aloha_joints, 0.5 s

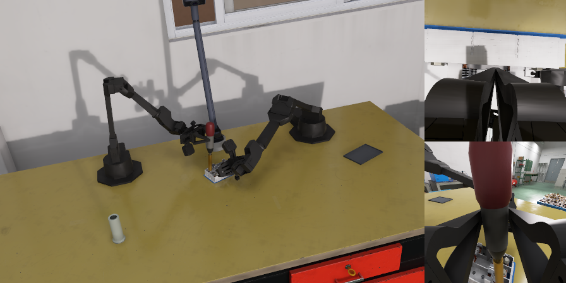R joints 87 5 137 54 -62 144, 228 -64 176, 75 66 -5, 66 -75 10, 31. L joints 50 57 54 58 95 -118, 252 -29 40, -83 -33 -45, 37 -93 0, 0. Camera 1875 -343 1095, -86 15 -49, 23 97 -10
[0.875, 0.994, 0.950, 1.015, 1.666, -2.054, 0.00, 1.514, 0.090, 2.383, 0.943, -1.077, 2.519, 0.47]

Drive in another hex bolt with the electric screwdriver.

[0.875, 0.994, 0.950, 1.015, 1.666, -2.054, 0.00, 1.518, 0.089, 2.398, 0.929, -1.100, 2.543, 0.32]
